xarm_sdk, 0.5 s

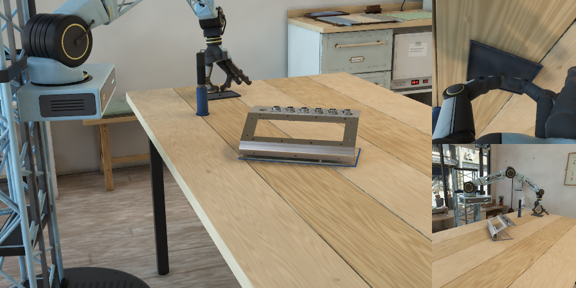R 510 727 24, 8 -9 -99, 81 59 1, 8, tips 0 -17 158, 30 125 157, 0 15 160, -30 125 157. Camera 408 -1680 579, 3 95 -31, 100 -4 -3
arm.set_servo_cartesian([510.5, 727.2, 23.5, 179.4, 6.9, 125.8])
arm.set_gripper_position(45)
arm.move_thumb(0.0, -16.7, 157.7)
arm.move_index(30.3, 124.6, 157.0)
arm.move_middle(0.0, 14.7, 160.1)
arm.move_ring(-30.3, 124.8, 157.0)

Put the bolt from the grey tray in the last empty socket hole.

arm.set_servo_cartesian([510.8, 726.8, 9.5, 179.4, 7.0, 125.3])
arm.set_gripper_position(25)
arm.move_thumb(0.0, -15.7, 156.7)
arm.move_index(30.3, 117.0, 163.2)
arm.move_middle(0.0, 12.1, 158.9)
arm.move_ring(-30.3, 117.1, 162.8)
